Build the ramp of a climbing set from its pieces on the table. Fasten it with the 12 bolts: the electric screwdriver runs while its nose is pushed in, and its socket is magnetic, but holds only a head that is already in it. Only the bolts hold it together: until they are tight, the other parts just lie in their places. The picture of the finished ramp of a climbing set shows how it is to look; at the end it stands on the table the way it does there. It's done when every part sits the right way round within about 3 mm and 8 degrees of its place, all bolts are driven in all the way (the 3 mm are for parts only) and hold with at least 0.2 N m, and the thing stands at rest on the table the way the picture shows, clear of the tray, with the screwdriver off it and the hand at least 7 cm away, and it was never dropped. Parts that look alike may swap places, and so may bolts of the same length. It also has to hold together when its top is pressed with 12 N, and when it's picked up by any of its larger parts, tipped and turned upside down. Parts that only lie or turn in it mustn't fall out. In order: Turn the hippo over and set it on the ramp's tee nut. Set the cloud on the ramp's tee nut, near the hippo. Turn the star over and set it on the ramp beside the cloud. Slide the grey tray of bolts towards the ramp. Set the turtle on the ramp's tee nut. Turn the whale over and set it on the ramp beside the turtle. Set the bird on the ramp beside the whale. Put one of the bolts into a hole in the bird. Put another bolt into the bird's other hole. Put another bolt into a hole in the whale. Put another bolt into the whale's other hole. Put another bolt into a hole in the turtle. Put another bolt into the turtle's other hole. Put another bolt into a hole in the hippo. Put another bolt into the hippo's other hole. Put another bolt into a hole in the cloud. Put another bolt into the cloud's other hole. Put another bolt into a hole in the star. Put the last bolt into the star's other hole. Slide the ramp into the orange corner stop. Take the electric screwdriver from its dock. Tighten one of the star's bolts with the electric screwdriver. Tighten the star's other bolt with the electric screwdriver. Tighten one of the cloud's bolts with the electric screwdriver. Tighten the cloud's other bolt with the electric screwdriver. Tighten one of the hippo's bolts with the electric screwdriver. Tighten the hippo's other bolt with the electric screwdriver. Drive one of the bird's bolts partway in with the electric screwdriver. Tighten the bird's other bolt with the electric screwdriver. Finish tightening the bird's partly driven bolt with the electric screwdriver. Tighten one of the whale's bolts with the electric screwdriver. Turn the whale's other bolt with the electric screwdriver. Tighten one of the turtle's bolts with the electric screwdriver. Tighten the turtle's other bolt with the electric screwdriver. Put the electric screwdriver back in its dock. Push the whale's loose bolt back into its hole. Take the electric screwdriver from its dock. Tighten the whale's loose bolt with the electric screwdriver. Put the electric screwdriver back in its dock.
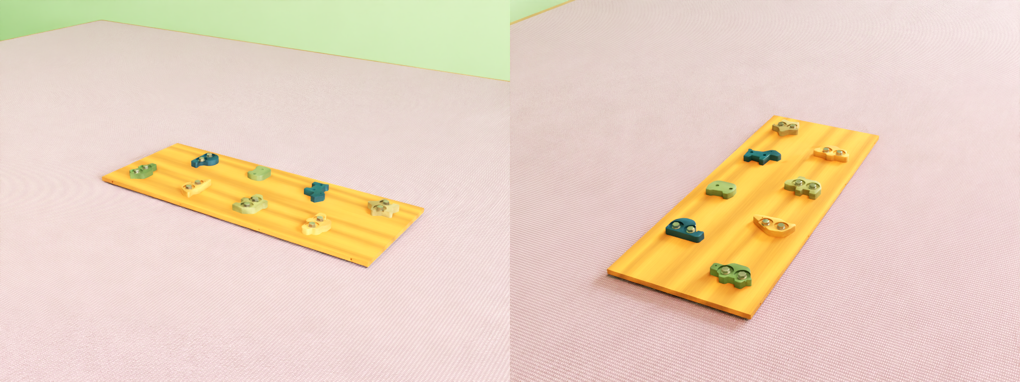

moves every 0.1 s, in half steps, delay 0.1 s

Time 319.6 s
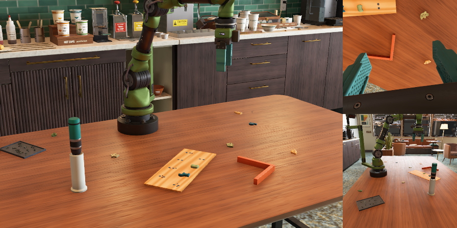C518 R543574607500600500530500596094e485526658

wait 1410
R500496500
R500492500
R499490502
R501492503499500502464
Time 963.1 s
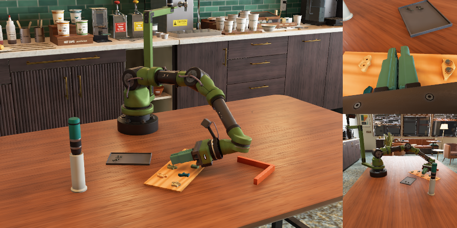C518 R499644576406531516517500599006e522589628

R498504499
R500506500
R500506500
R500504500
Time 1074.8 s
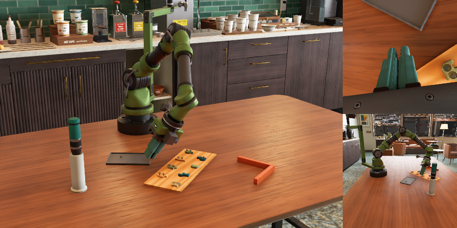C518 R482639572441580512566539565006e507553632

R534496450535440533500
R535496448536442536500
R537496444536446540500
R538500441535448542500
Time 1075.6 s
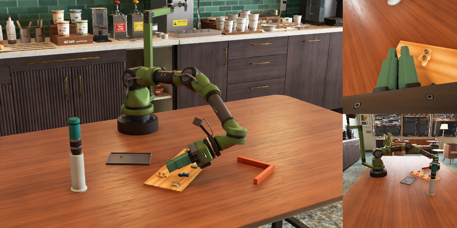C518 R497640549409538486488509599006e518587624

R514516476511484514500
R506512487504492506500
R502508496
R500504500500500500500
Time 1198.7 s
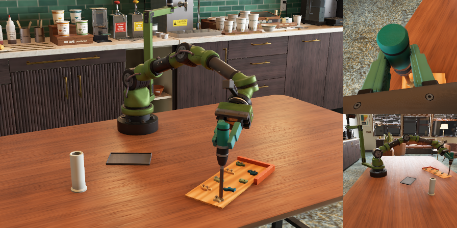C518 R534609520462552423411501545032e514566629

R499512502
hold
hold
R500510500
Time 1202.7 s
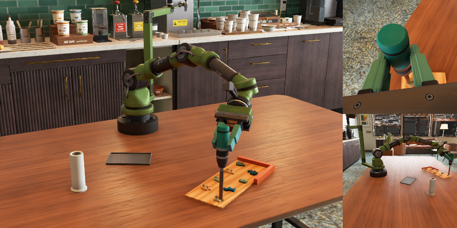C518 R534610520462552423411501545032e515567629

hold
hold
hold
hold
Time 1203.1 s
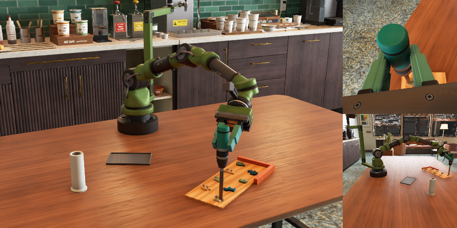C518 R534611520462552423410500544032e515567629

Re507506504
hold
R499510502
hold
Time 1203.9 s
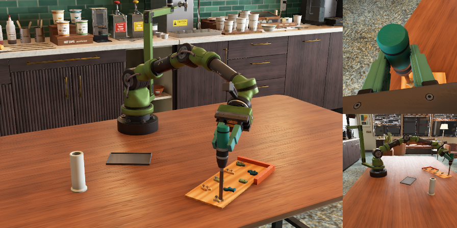C518 R534611520462552423410500545032e515567629

hold
hold
hold
hold
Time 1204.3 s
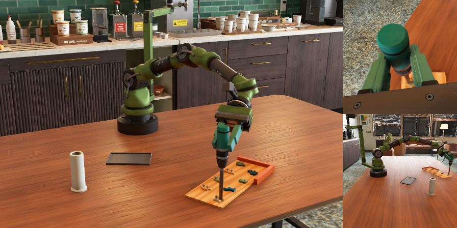C518 R534611520462552423410500545032e516567630

hold
hold
hold
hold
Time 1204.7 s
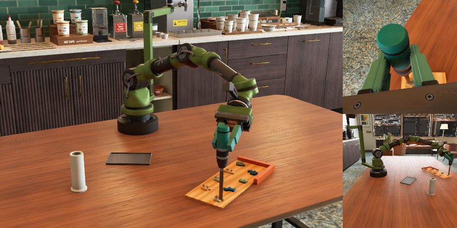C518 R534611520462552423410500545032e516567630

hold
hold
hold
hold
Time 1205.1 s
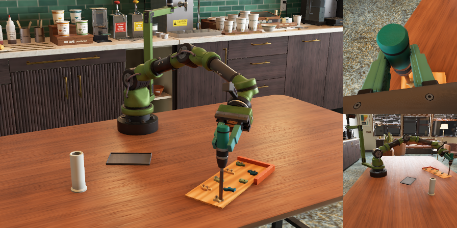C518 R534611520462552423410500545032e516567630

hold
hold
hold
hold
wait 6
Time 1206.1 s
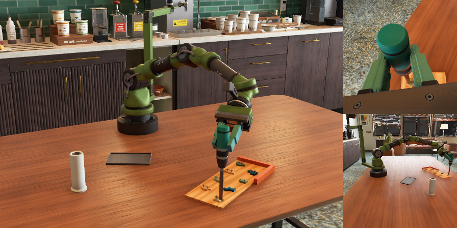C518 R534611520462552423410500545032e516567630

hold
hold
hold
hold
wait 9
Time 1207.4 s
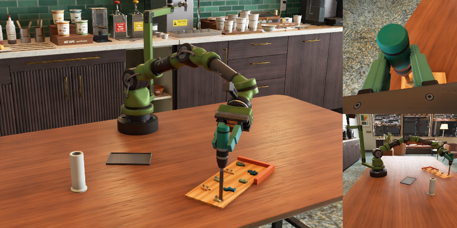C518 R534611520462552423410500545032e516567630

hold
hold
hold
hold
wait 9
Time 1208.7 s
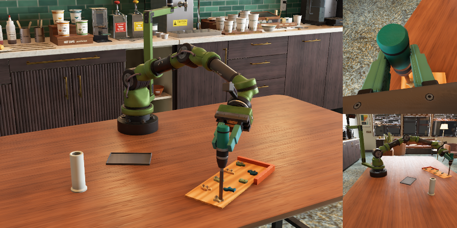C518 R534611520462552423410500545032e516567630

hold
hold
hold
hold
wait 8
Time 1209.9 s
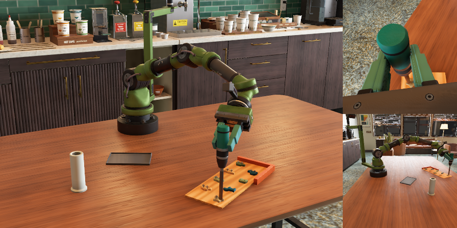C518 R534611520462552423411500545032e516567630

hold
hold
hold
hold
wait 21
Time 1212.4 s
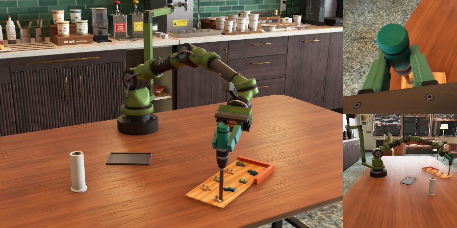C518 R534611520462552423411500545032e516567630

hold
hold
hold
hold
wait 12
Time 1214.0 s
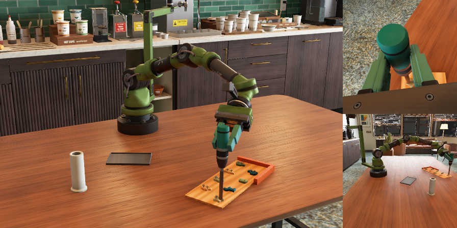C518 R534611520462552423411500545032e516567630

hold
hold
hold
hold
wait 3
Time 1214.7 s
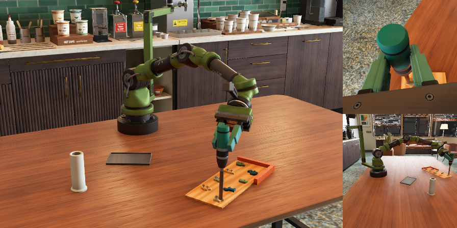C518 R534611520462552423411500545032e516567630

hold
hold
hold
hold
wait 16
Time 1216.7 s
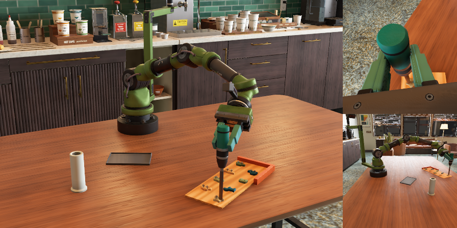C518 R534611520462551423411500545032e516567630

hold
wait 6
R501504503500500500500
R504498506495500502500
R512498517487500507500
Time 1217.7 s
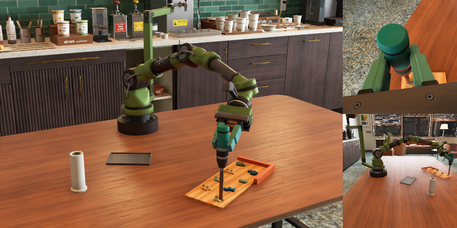C518 R534610520462551423410500545032e516567631

R520500528480500513500
R522504536474500516500
R525506539473502518500
R526508538474502521500
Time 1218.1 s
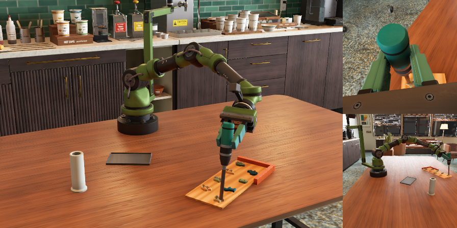C518 R538611527458533415410499544032e525570640

R524510537474500521500
R524512537475500519500
R523514534476502517500
R517506524484502510500
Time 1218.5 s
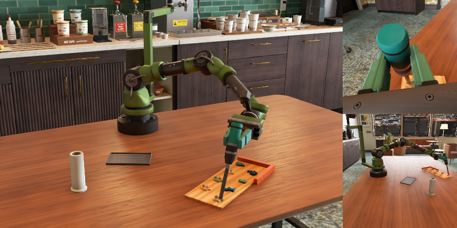C518 R543613533454511412411495545032e531578647

R506496510496500504500
R499484497504498497500
R493478487507500495500
R487470482513500491500
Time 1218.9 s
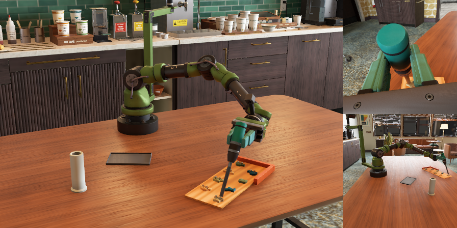C518 R545612536454505411411494546032e533580648

R482466478518500487500
R475472474521500486500
R473482473521500486500
R472490475521500486500
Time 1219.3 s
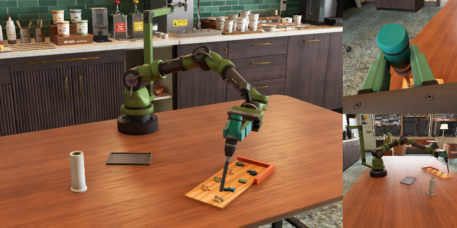C518 R540606531455522413411496545032e526569643

R472492475521500486500
R472492475521500486500
R472494475521500484500
R475498474521500484500
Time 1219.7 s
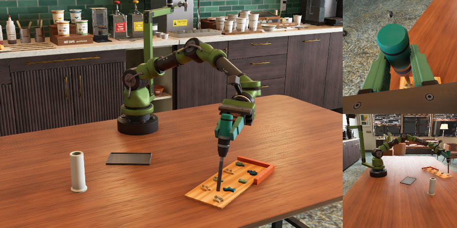C518 R534605526458541419411499545032e518562637

R478500473520500487500
R487500482513500493500
hold
R502502501
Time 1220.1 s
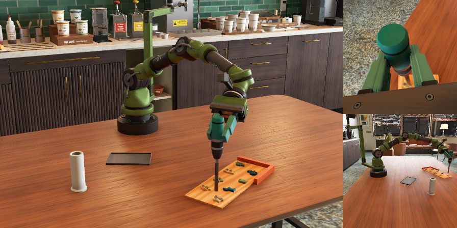C518 R530605521462554424411501545032e513562631

hold
R502500501
hold
hold
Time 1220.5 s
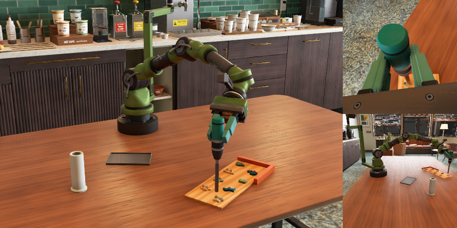C518 R531605521462553424411501545032e514562631

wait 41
R500502500
R498512499
R496514498
R498506499
R500502500
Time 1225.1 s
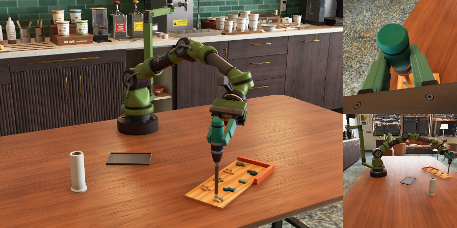C518 R530607521462553424411501545032e514562631

R500504500
R499504502
R499504502
R502504501
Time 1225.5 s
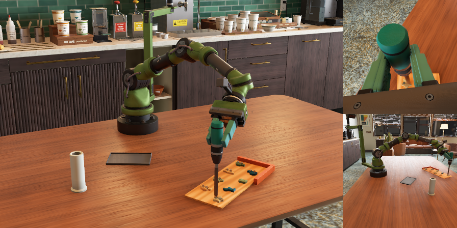C518 R530608521462553424411501545032e514563631

R500504500
R499506502
R499508502501500498500
R499510502
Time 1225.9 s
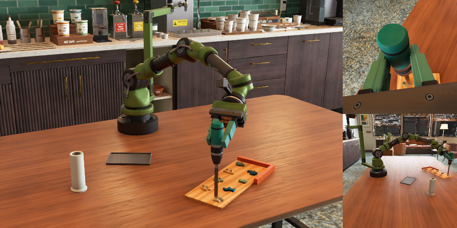C518 R530608521462553424411501545032e514562631

hold
hold
hold
R501510503
hold
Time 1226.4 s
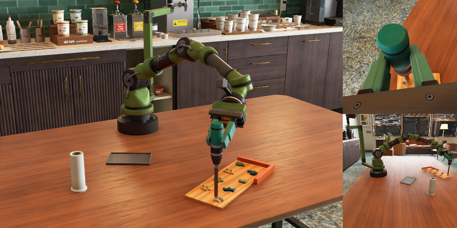C518 R530609521462553424411502545032e514562632

hold
hold
R500508500
hold
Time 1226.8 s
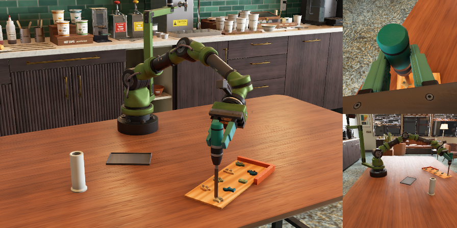C518 R530609521462553424411502545032e514562632

R499510502
hold
hold
R499510502
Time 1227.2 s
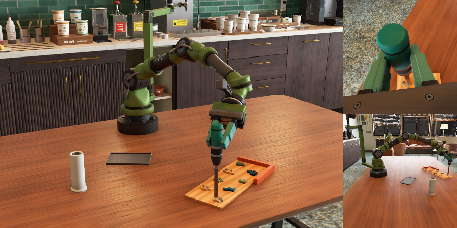C518 R530609521463553424411502545032e514562632

hold
hold
hold
hold
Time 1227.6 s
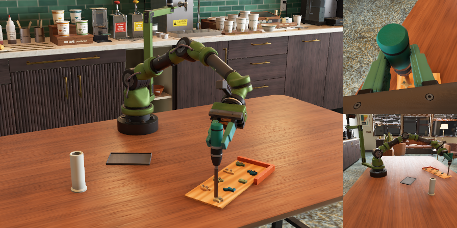C518 R530610521463553424411502545032e514562632

hold
hold
hold
hold
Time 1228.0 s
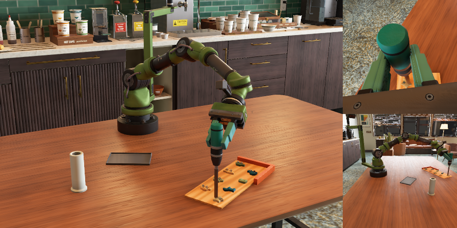C518 R530610521463553424411502545032e514562632

R499510502
hold
hold
R499510502
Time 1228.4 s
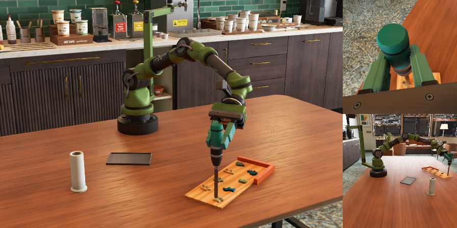C518 R530610521463553424411502545032e514562632

hold
hold
hold
R501510503
